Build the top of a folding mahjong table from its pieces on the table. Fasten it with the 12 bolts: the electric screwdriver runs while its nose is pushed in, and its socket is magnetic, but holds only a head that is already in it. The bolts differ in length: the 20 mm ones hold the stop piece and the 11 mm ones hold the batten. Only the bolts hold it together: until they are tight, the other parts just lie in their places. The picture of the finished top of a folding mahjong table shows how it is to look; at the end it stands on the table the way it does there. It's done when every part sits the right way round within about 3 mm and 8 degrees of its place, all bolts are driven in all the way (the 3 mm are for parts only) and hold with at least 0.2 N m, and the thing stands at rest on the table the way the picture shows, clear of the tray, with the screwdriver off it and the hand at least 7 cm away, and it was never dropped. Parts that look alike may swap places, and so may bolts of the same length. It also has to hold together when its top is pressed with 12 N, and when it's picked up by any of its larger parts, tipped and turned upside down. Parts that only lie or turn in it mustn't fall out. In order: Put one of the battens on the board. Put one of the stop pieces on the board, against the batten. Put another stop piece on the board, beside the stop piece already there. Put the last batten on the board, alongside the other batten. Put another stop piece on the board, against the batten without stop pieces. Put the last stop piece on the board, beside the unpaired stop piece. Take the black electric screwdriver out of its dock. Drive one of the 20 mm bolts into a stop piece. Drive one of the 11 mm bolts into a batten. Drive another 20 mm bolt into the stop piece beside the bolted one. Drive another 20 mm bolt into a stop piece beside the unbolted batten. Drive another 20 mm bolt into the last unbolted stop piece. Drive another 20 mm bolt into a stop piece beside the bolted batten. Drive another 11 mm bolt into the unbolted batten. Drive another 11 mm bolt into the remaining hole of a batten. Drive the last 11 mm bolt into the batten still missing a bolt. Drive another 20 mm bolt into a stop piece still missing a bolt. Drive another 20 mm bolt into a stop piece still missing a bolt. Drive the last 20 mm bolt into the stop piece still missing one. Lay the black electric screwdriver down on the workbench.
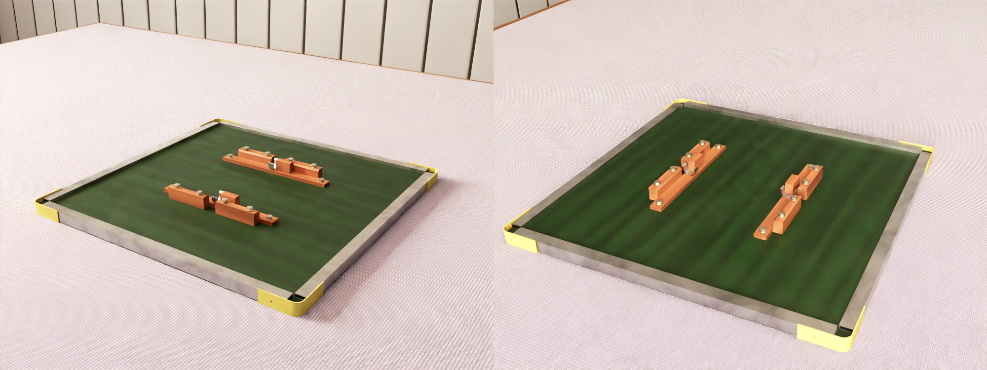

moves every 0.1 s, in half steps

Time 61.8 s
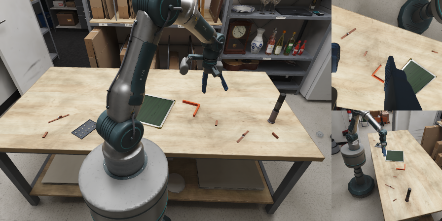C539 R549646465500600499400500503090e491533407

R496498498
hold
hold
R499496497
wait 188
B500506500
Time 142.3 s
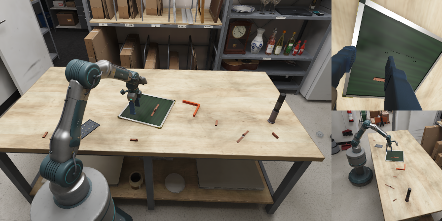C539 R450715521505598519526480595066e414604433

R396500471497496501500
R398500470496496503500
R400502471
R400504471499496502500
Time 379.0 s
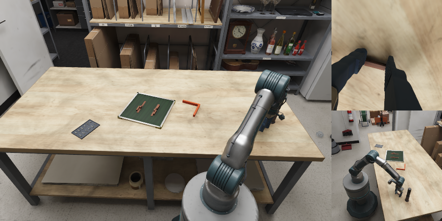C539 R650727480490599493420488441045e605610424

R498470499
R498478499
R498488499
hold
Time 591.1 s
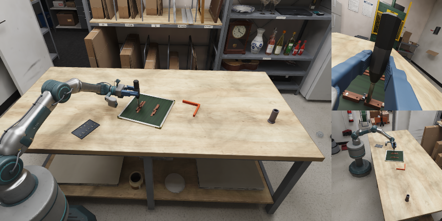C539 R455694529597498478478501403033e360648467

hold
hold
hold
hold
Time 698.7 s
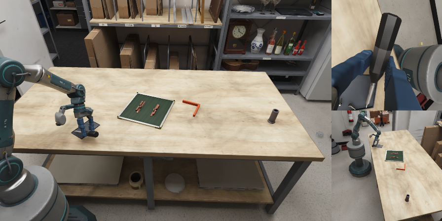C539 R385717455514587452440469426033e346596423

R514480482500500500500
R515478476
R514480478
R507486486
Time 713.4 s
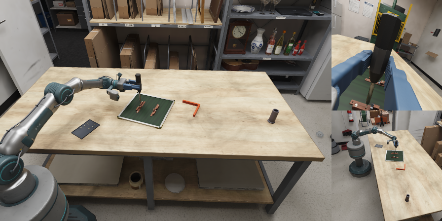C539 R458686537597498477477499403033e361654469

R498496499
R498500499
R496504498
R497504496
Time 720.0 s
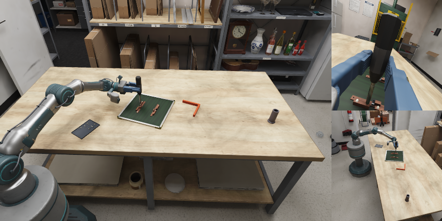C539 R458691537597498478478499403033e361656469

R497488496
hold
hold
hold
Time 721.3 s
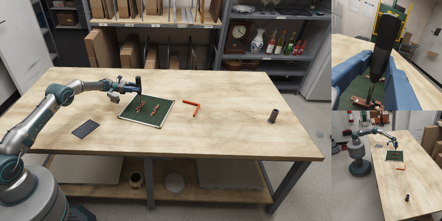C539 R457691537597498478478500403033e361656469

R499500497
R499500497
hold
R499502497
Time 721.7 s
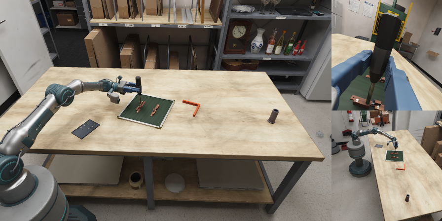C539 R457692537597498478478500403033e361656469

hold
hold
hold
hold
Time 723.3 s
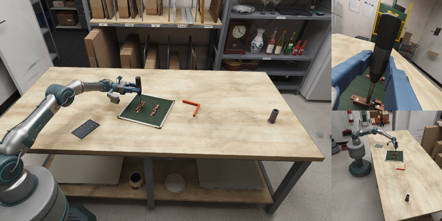C539 R457692537597497478478500403033e361657470

hold
R499504497
hold
hold
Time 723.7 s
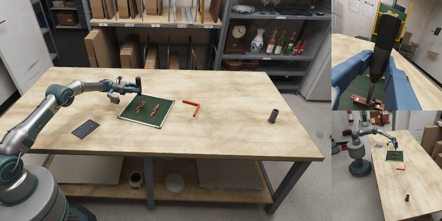C539 R457692537597497478478500403033e361657470

R499504497
hold
R499506497
hold
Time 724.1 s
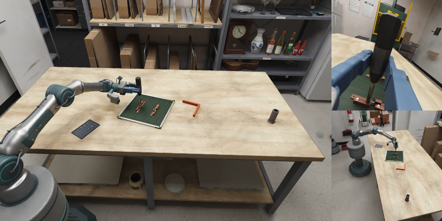C539 R457693537597498478478500403033e361657470

hold
hold
hold
hold
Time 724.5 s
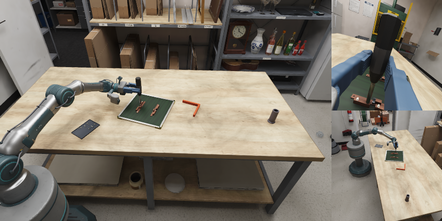C539 R457693537597498478478500403033e361657470

R499504497
hold
hold
R497504496
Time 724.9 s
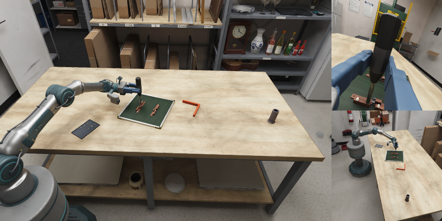C539 R458693537597498478478500403033e361657470

hold
hold
hold
hold
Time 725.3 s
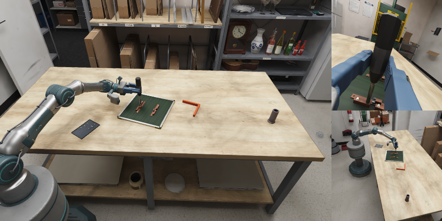C539 R457693537597497478478500403033e361657470

R497504496
hold
hold
hold
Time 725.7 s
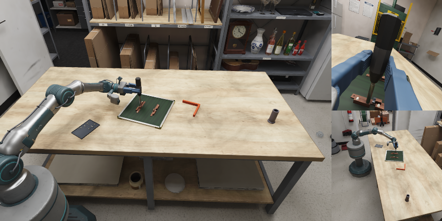C539 R457693537597497478478501403033e361657470

hold
R499506497
hold
hold
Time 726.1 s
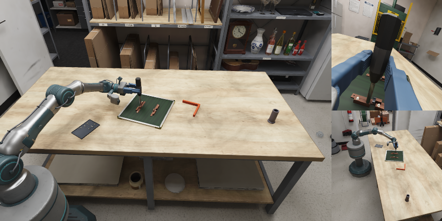C539 R457694537597497478478501403033e361657470

hold
hold
hold
hold
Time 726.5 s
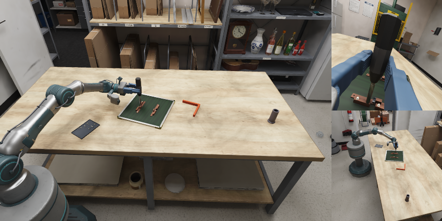C539 R457694537597497478478500403033e361657470

hold
hold
hold
hold
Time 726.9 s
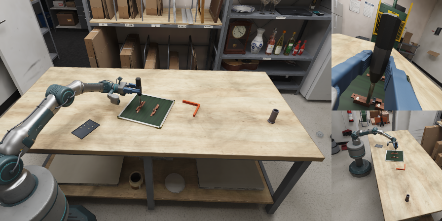C539 R458694537597498478478501402033e361657470

hold
hold
hold
R499494497499500502500
R504488493503500504500
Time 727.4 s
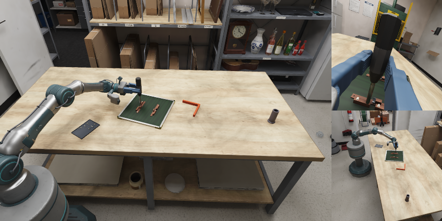C539 R458693537597498478478500403033e361657470

R512494481514500512500
R518500469527500518500
R523504464531500523500
R523508464531502523500
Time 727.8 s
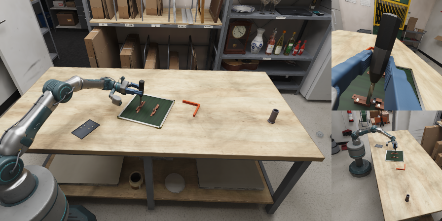C539 R461694532597513479478513403033e363647465

R523512464531502523500
R523514464531502523500
R520510470527500518500
R515504476521500515500
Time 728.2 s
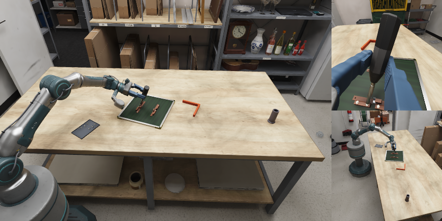C539 R467698525593533484474529408033e366637458

R511496479516500513500
R512488477513500509500
R515480474510500507500
R515478474508500506500
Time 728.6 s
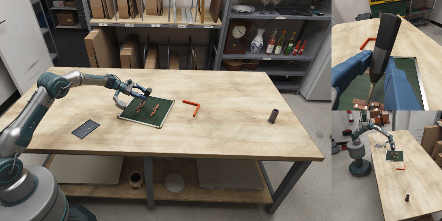C539 R470697520590542488471536411033e368631453

R509482482
hold
hold
hold
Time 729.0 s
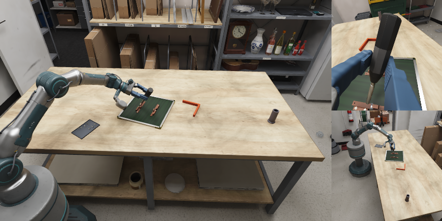C539 R471696519589543488470537412033e368629451

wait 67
R496492498
R496484495502500501500
R491478491502498505500
R486488484502492519500
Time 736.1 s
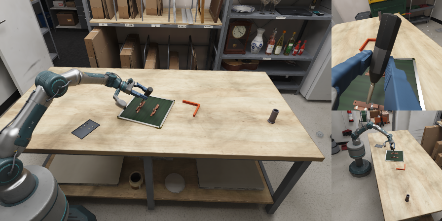C539 R471694518589545489470537412033e368627450

R477506475501488534500
R458520463501488541500
R438528455503492542500
R421526444504508536500
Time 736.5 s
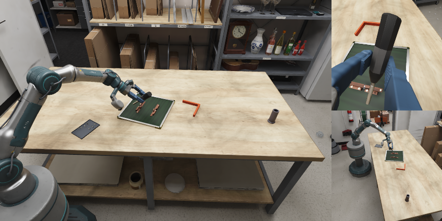C539 R463698511574567496468529410033e366616441

R414520436503528529500
R409518436502544521500
R409516436503552517500
R408514439503556515500
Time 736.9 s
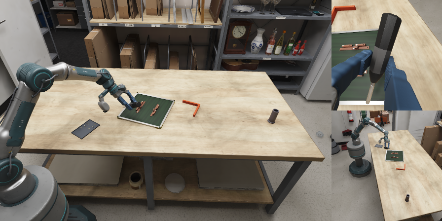C539 R445703498559578480441525423033e361611438

R406510443504558513500
R403510448505560512500
R402510454506560510500
R399510460509560509500
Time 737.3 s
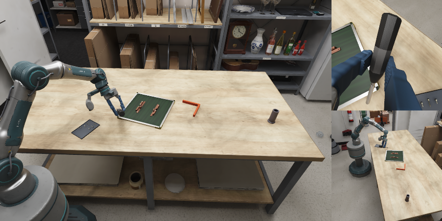C539 R425706488540584463413522455033e357609437

R397512463510560507500
R396512471508560506500
R396510480508558506500
R398510488508558506500
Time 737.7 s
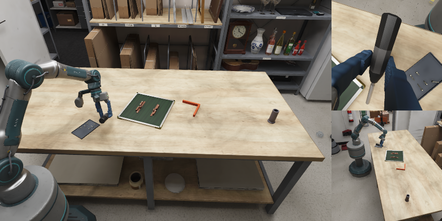C539 R404709482519588457402519497033e354606435

R403506493507560504500
R403504500505560503500
R406504508505560503500
R411504515504560505500
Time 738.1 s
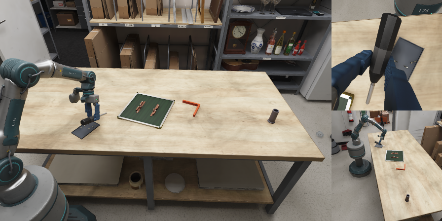C539 R385711482499591458409517539033e351604435

R417502522503560504500
R423500528503560504500
R428500531503560504500
R437500535503560504500
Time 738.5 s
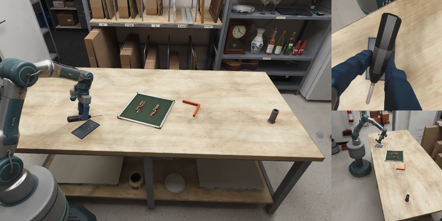C539 R369712488480591465434514574033e349604435

R442500538503560504500
R450502544504560502500
R457500545502560501500
R466498548502560501500
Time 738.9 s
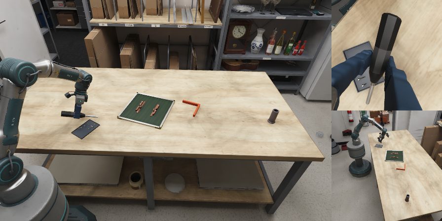C539 R358713497466592479471511595033e348604435

R475498548504560502500
R486500549504560500500
R493500548504560500500
R502498548503558499500
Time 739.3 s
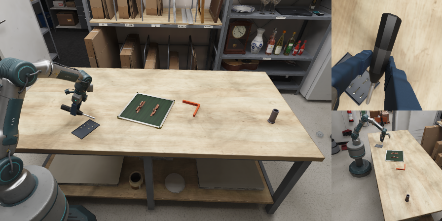C539 R355714508461592497514508599033e348604435

R509498545503556499500
R511500539503552499500
R511500531502546501500
R510500521500534500500
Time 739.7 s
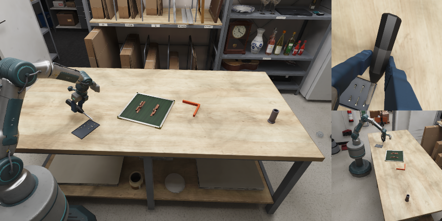C539 R357715516463592512546507589033e349603434

R508502511501524498500
R504506502501514498500
R503508495
R501506494
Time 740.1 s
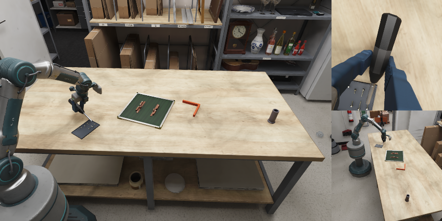C539 R359717518466592518559506581033e349603434

hold
hold
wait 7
R499496497499500502500
hold
